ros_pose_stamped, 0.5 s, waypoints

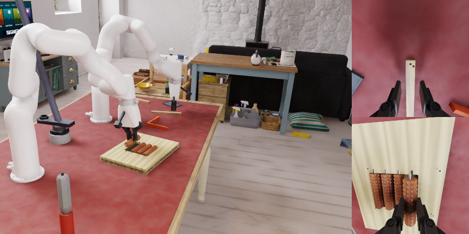R 377 4 83, 13 -4 -99, -97 21 -14, 23. L 432 575 52, 0 -1 -100, 21 -98 1, 36. Camera 899 -1329 713, -22 91 -35, 97 25 4
right_pose: {position: {x: 0.3768, y: 0.0037, z: 0.0829}, orientation: {x: -0.627, y: 0.776, z: -0.056, w: 0.040}}
right_gripper: {position: 0.0227}
left_pose: {position: {x: 0.4318, y: 0.5749, z: 0.0520}, orientation: {x: 0.994, y: 0.105, z: 0.000, w: 0.003}}
left_gripper: {position: 0.0357}

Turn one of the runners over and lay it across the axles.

right_pose: {position: {x: 0.3775, y: 0.0034, z: 0.0678}, orientation: {x: -0.625, y: 0.777, z: -0.058, w: 0.045}}
right_gripper: {position: 0.0141}
left_pose: {position: {x: 0.4314, y: 0.5748, z: 0.0501}, orientation: {x: 0.995, y: 0.103, z: 0.001, w: 0.001}}
